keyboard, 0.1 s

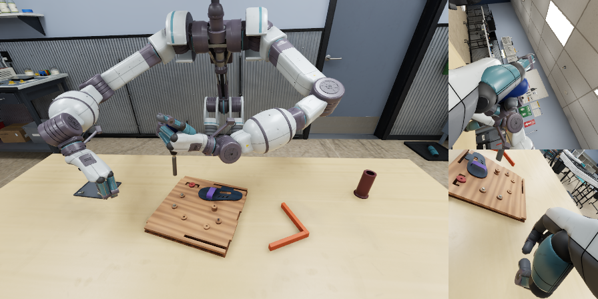R -412 476 505, -1 100 0, 79 1 -62, 1, tips 24 42 133, 27 74 135, 9 54 93. L -215 229 560, -80 -48 36, 39 5 92, 0, tips 86 -117 98, 31 -42 89, 7 -41 74. Base. Camera 550, -2 52 85, 100 3 0

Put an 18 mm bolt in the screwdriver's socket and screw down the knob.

R> a21 w8 e4 x1 L> d7 r15 s3 e2 j3
